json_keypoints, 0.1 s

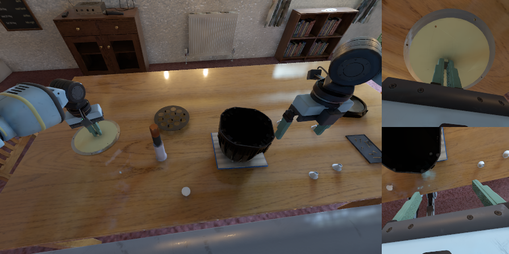R 405 -349 263, -1 -1 -100, 0 -100 1, 110. L 619 324 100, 0 0 -100, -29 96 0, 8. Base. Camera 154 -8 620, 65 -8 -75, -12 -99 0
{"right": {"points": [405.8, -347.8, 383.4, 405.2, -283.7, 262.9, 405.2, -413.7, 263.9]}, "left": {"points": [619.0, 323.8, 220.1, 615.3, 337.0, 100.0, 623.3, 310.6, 100.1]}, "base": [0.0, 0.0, 0.000]}

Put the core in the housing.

{"right": {"points": [405.5, -349.0, 383.0, 404.8, -284.7, 262.6, 404.8, -414.7, 263.4]}, "left": {"points": [618.7, 322.6, 222.8, 616.2, 332.6, 102.8, 622.0, 313.4, 102.7]}, "base": [4.7, -18.0, 0.000]}
